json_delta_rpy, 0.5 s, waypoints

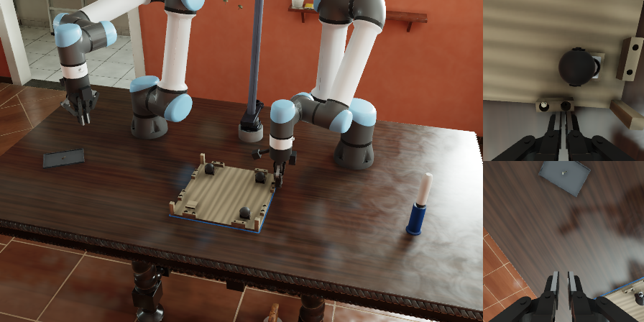R 465 -449 276, 0 0 -100, -87 50 0, 11. L 328 180 41, 0 0 -100, -100 -5 0, 5. Camera 1724 401 1075, -80 -20 -56, -25 97 1

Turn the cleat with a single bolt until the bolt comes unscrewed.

{"right": {"position": {"x": 0.0, "y": 0.1, "z": 0.1}}, "left": {"position": {"x": 1.2, "y": -0.2, "z": 17.8}, "rotation": {"roll": -0.1, "pitch": -0.1, "yaw": -5.6}, "grip": 0.30}}
